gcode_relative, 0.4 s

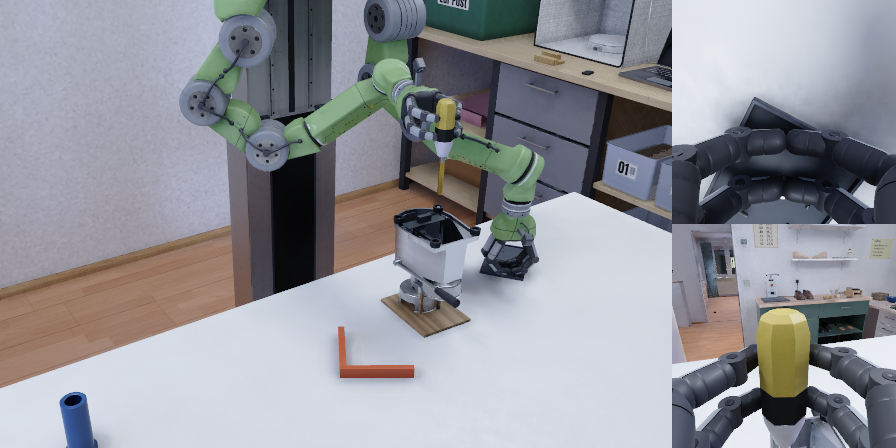R 499 -11 1133, 97 -25 -7, -25 -97 1, 26, tips 19 -21 146, 18 21 145, -18 21 146, -18 -21 146. L 524 195 760, 0 0 -100, -47 -89 0, 0, tips 18 8 129, 18 -6 129, -18 -7 129, -18 7 129. Base. Camera 1478 -949 1597, -73 51 -45, 57 82 1

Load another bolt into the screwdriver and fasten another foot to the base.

T1 G91 G1 X0.0 Y0.0 Z0.0 A0.0 B0.0 C0.0 S11.2
T2 G91 G1 X0.6 Y0.2 Z11.0
T2 M100 (thumb) 0.0 -3.4 -1.9
T2 M100 (index) 0.0 5.7 -3.6
T2 M100 (middle) 0.0 6.1 -3.7
T2 M100 (ring) 0.0 -6.2 -3.7
